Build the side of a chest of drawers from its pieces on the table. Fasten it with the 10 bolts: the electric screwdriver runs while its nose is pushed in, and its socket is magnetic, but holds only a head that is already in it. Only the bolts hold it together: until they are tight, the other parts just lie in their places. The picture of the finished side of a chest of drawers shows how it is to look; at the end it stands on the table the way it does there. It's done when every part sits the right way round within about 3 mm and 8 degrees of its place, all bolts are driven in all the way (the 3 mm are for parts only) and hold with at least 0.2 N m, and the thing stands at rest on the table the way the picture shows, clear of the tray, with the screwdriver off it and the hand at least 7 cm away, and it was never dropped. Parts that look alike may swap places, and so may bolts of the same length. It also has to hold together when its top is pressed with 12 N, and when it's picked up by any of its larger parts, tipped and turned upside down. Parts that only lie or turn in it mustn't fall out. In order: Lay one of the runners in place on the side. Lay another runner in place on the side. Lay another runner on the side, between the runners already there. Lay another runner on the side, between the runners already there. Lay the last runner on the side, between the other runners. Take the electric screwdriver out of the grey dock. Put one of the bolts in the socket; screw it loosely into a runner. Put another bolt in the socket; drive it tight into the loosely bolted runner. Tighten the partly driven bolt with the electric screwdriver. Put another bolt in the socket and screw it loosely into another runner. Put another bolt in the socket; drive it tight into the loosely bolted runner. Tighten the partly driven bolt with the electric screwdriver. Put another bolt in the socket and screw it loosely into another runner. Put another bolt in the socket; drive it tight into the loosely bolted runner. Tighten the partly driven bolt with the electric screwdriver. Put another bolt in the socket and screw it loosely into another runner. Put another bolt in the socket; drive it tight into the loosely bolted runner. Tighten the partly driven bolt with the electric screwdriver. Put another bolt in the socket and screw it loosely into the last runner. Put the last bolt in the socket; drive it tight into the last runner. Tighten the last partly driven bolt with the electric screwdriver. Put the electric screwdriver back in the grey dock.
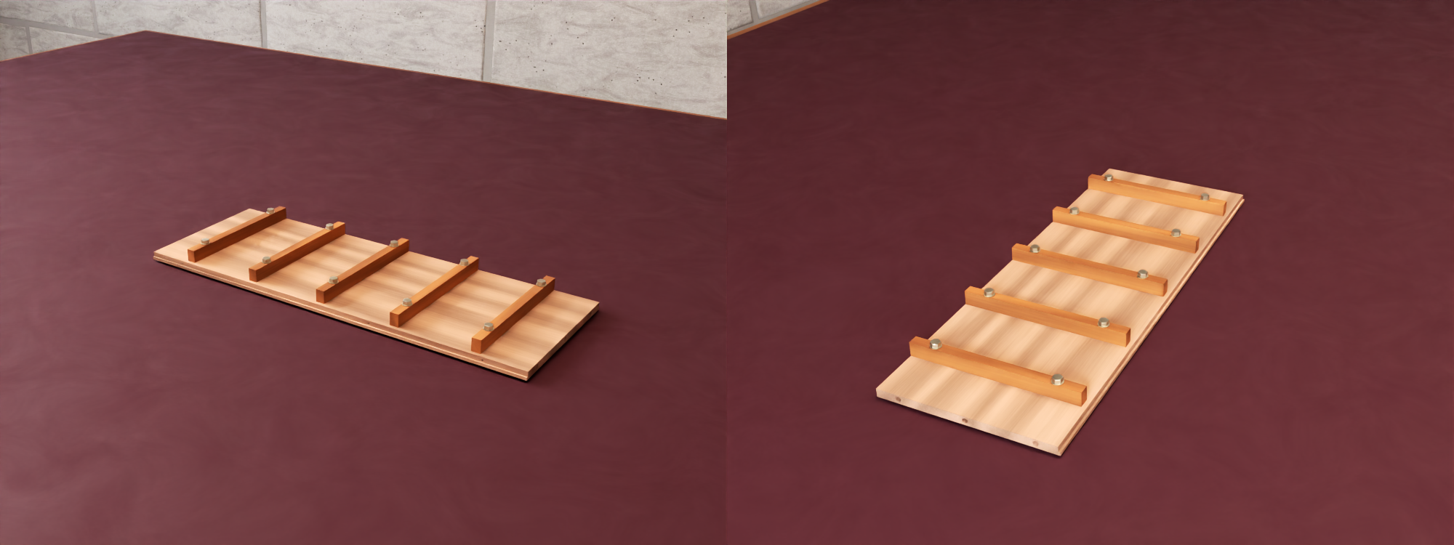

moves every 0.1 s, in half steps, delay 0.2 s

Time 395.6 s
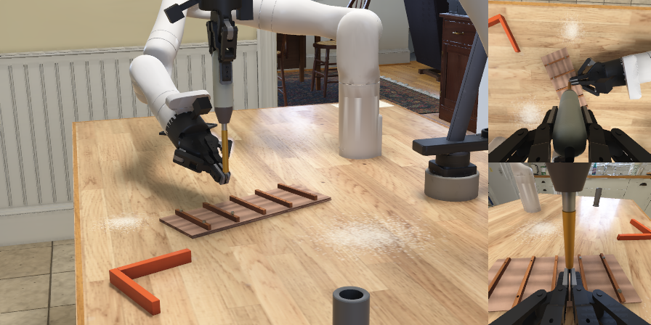C515 R485596576549543424416500446002e464517700 L486547572501600500474500597036e551450531

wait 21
L500500500500508500500
L500500500500520500500
L500500500500528500500
L500500500502532499500
L500500500502532499500
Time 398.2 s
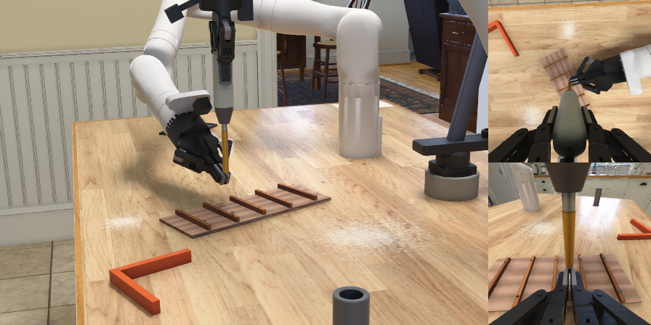C515 R485596576549544424416500446002e464517700 L486548572500600500484500599036e550450531

L500498500500532500500
L501498502500532500500
L500498500502532499500
L499498498502530499500
L500498500502530499500
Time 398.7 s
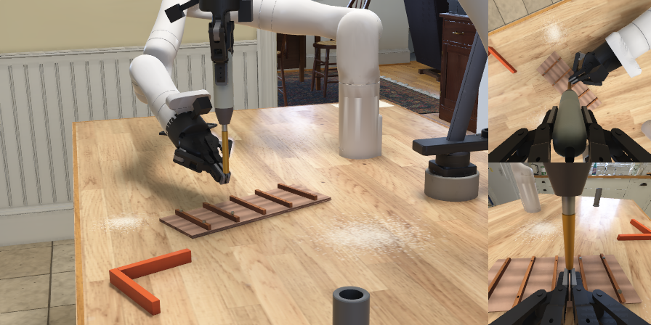C515 R485596576549543424416500446002e464517700 L486548573500600499514501599036e549450529

L501496502500532500500
L500496500502532499500
L500498500502532499500
L500498500502532499500
L501498502500532500500
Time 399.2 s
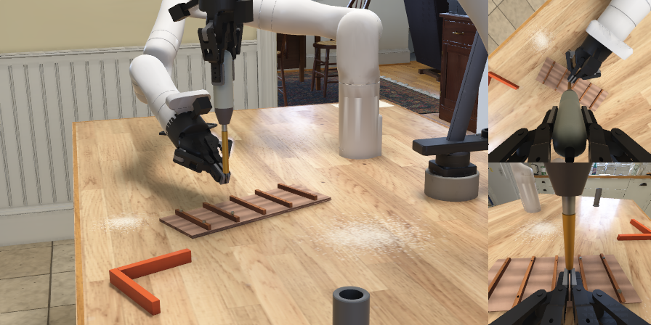C515 R485596576549543424416500446002e464517700 L486548572500600500543500590036e548450527

L500496500502530499500
L500496500502530499500
L500496500502532499500
L501498502500532500500
L500498500502532499500
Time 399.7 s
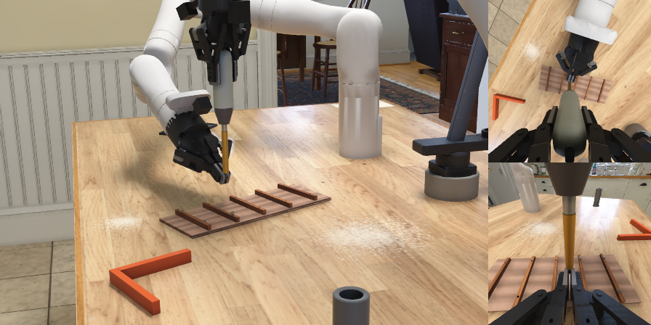C515 R485596576549543424416500446002e464517700 L486548573500600500567500574036e547450525

L500498500502532499500
L500496500502530499500
L501498502502518499500
L500498500502498499500
L500498500501490497500
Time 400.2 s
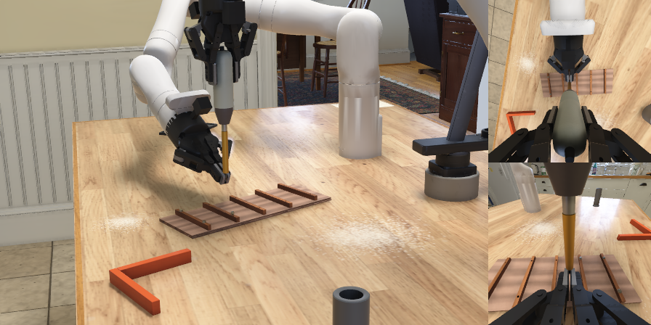C515 R485596576549543424416500446002e464517700 L486548573500600500586500552036e545451523

hold
L503498501
hold
hold
hold
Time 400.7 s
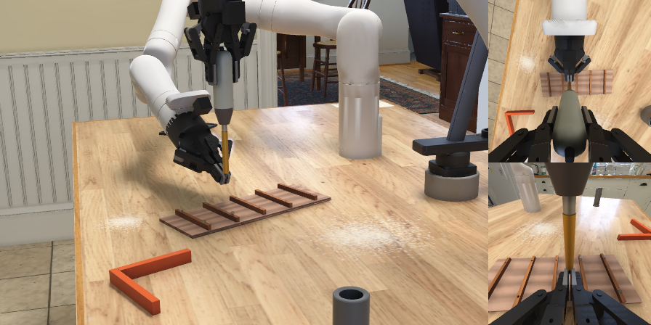C515 R485596576549543424416500446002e464517700 L485548573500600500584500555036e545451523

hold
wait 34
R497502499500500500504
hold
hold
hold
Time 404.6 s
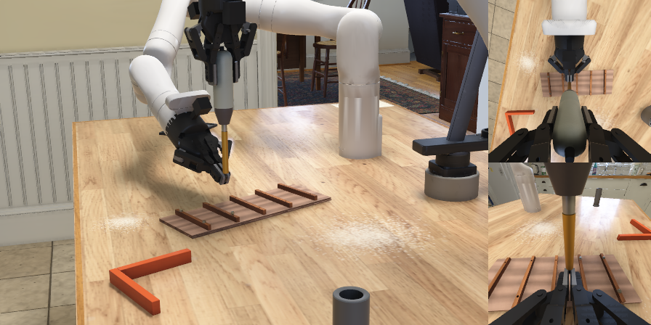C515 R484596576549543424416500446009e464518700 L486548573500600500584500555036e545451523

hold
L498498501500500500500
R501500502
R499500504 L500494500
R496504508 L500492500
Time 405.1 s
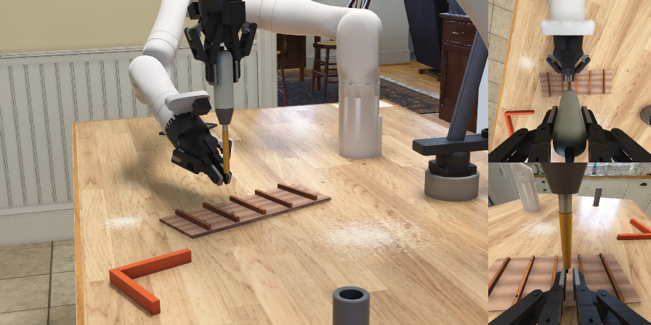C515 R484596576549543424416500446010e464518700 L486548573501600500584499555036e545451523

R492510513505500503500 L500492500
R490518514508500506500
R492524509513500508500
R497532503516500512500 L499498498
R498530501513500508500 L495500497
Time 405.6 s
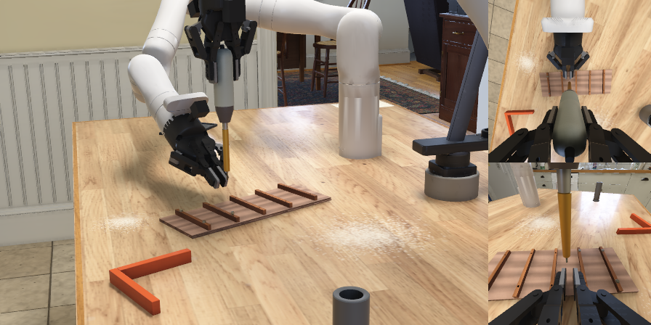C515 R483599579547548426416500446010e464516700 L486547573501600500584499555036e545451523

R501528502508500504500 L489504497
R498520501 L477508495
R502512499 L470512493
R500508500 L468516492
R501508502 L471520495
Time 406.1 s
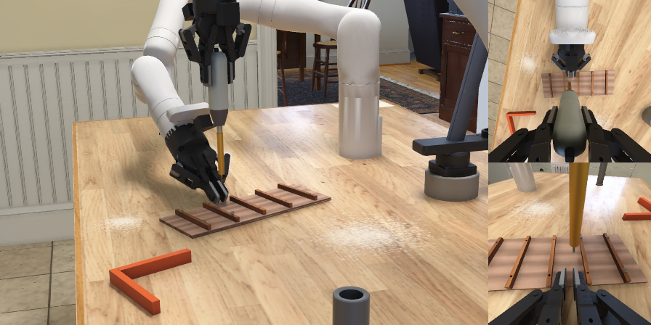C515 R482606579545556430416500446010e464512694 L482549572501600500584500555036e543452524

R501510502 L480522498
R501512502 L490522501499500503500
L497522503
L499518503
L501512502
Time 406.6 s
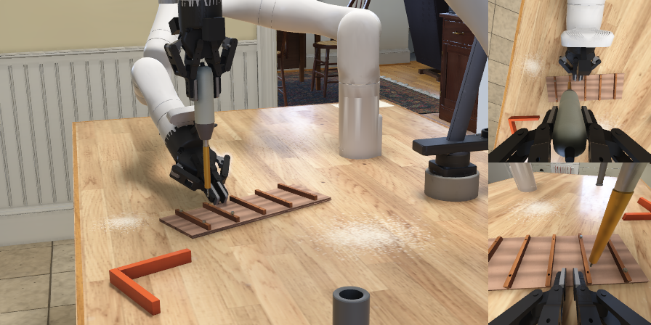C515 R482606579545555430416500446010e463513695 L477555572500600499584500555036e538455525

L503506501
hold
hold
hold
hold
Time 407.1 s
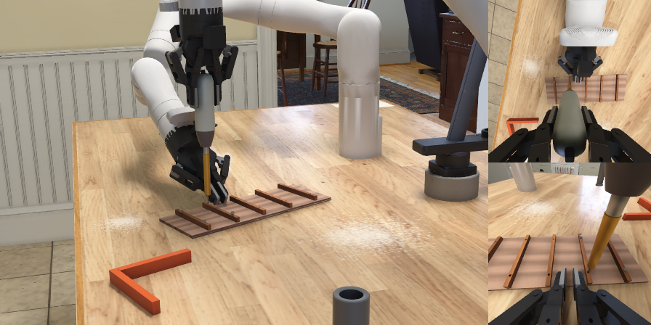C515 R482606579545555430416500446010e463513695 L477558572500600499584500555036e538456525

hold
hold
hold
hold
hold
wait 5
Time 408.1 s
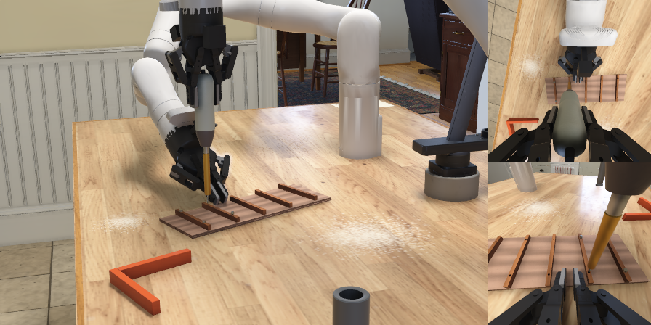C515 R482606579545555430416500446010e463514695 L477558572500600499584500555036e538456525

hold
hold
hold
hold
hold
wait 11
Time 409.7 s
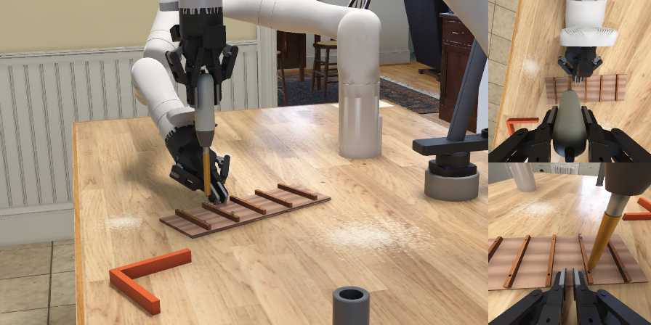C515 R482606579545555430416500446010e463514695 L477558572500600499584500555036e538456525

hold
hold
hold
hold
hold
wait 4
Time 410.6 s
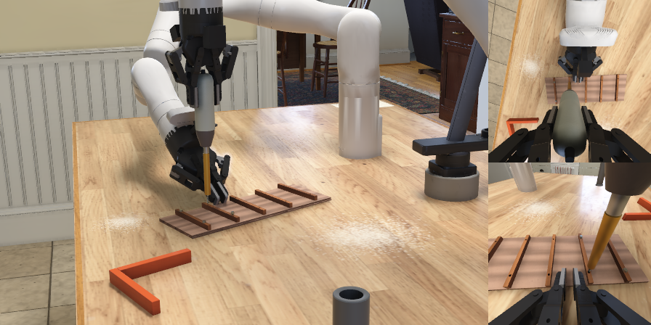C515 R482606579545555430416500446010e463514695 L477558572500600499584500555036e538456525

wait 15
L498498501
hold
L498500501
hold
L500500500
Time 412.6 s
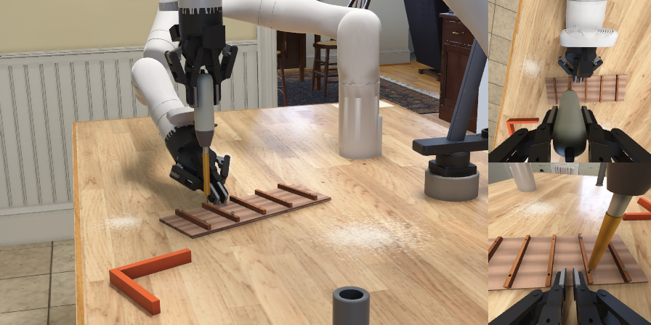C515 R482606579545555430416500446010e463514695 L477558572500600499584500555036e537456525

L500500500
L502500499
L502502499
L500502500
hold
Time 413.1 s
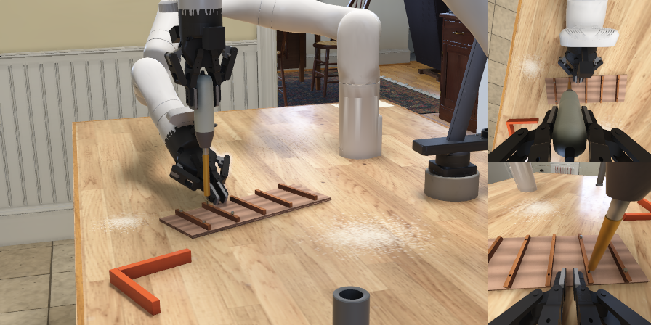C515 R482606579545555430416500446010e463514695 L477558572500600499584500555036e537456525

L500500500
hold
hold
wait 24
L501502502
L503504501
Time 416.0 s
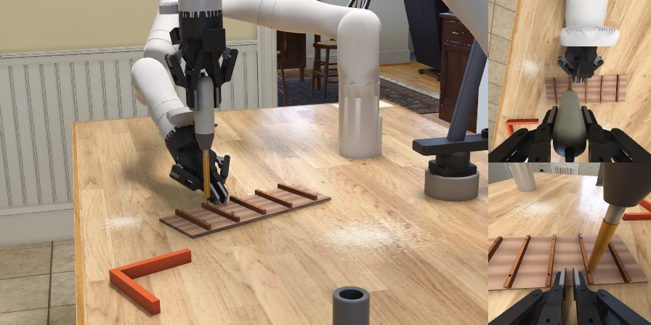C515 R482606579545555430416500446010e463514695 L477559572500600499584500555036e537456525

L503506501
L503504501
L503502501
L503502501
hold
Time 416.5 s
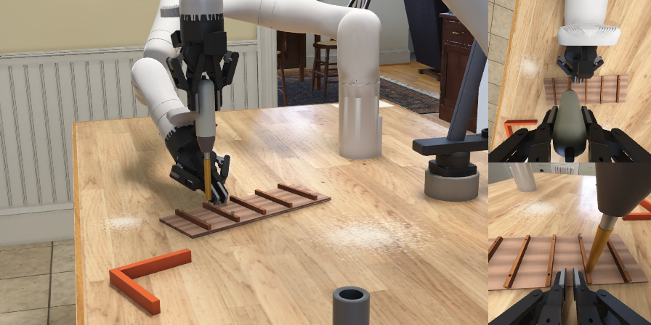C515 R482606579545555430416500446010e463514695 L477560572500600499584500555036e537457526

L498500501
L497500499
hold
L501498497
L504498499
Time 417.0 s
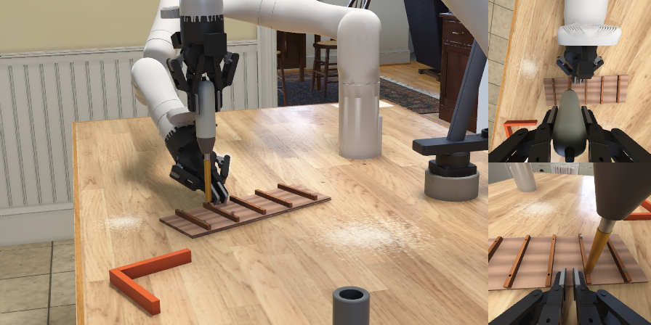C515 R482606579545555430416500446010e463514695 L477561572500600499584500555036e537457526

hold
L501500504
L499500503
L496500501
L497500497
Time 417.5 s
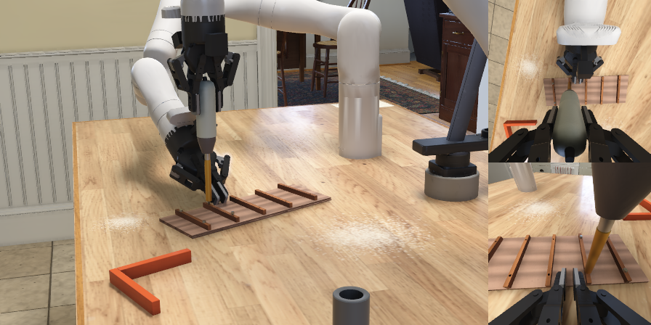C515 R482606579545555430416500446010e463514695 L478561573500600499584501555036e537456526

L499500496
L501500497
L503500501
hold
hold
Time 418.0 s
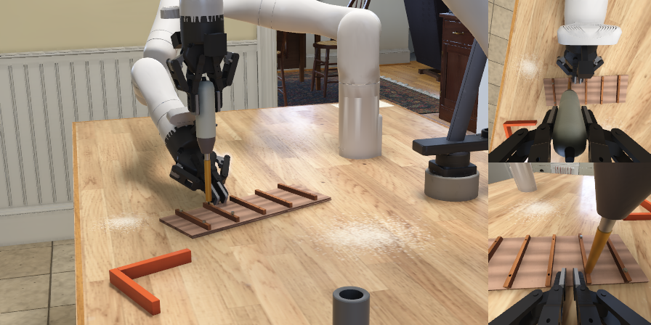C515 R482606579545555430416500446010e463514695 L477561572500600500584500555036e537456525

hold
hold
hold
hold
hold
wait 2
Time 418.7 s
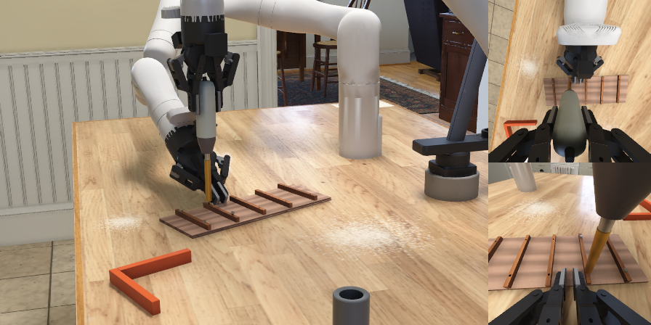C515 R482606579545555430416500446010e463514695 L478561572500600499584501555036e537456526

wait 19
L502502499
L502506499
L502508499
L502510499
L503510497
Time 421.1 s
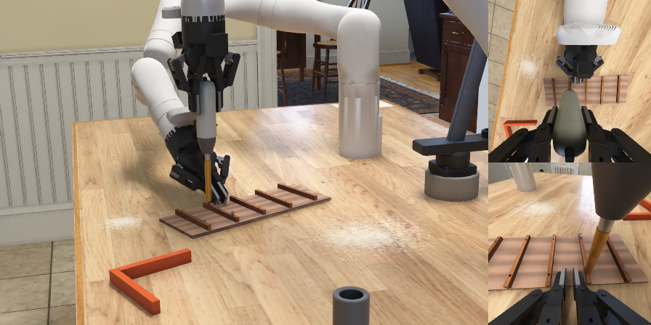C515 R482606579545555430416500446010e463514695 L478561572499600499584501555036e537456526

L503510497
L504510499
hold
L504512501
L502512499
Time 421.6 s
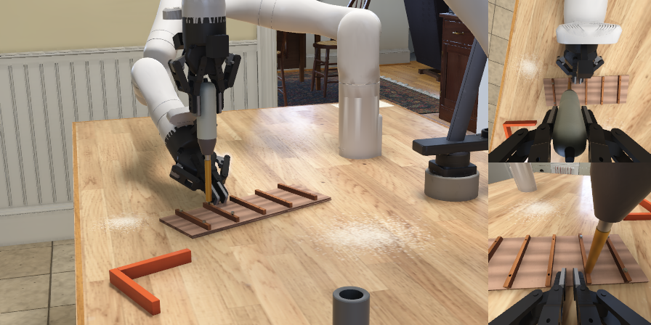C515 R482606579545555430416500446010e463514695 L478561572499600500584501555036e538456525

hold
L499512498
hold
L501512497
L503512497
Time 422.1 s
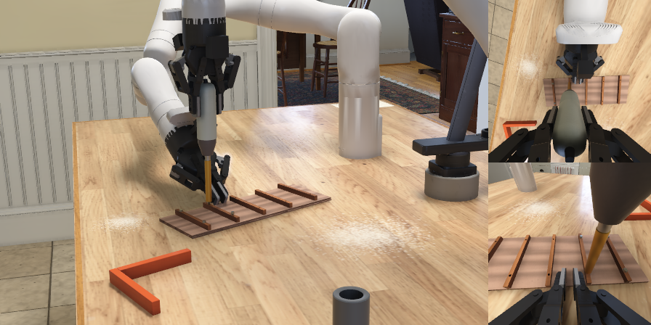C515 R482606579545555430416500446010e463514695 L478562572499600500584501555036e537456526

L505512496
hold
L504512499
hold
L502514499
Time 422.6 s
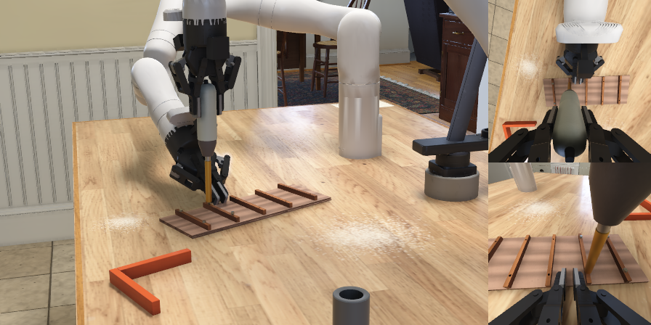C515 R482606579545555430416500446010e463514695 L478562572499600500584501555036e538456525

hold
hold
hold
hold
hold
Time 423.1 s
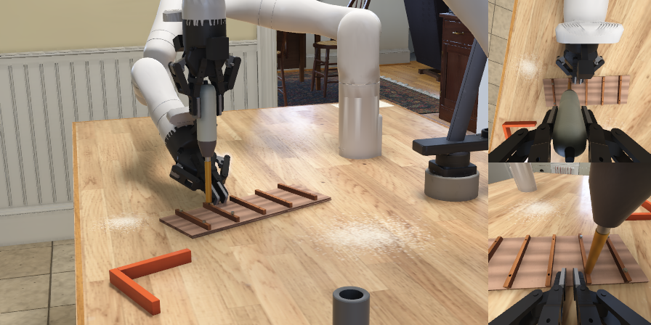C515 R482606579545555430416500446010e463514695 L478562572499600500584501555036e537456525

L503514497
hold
hold
hold
hold
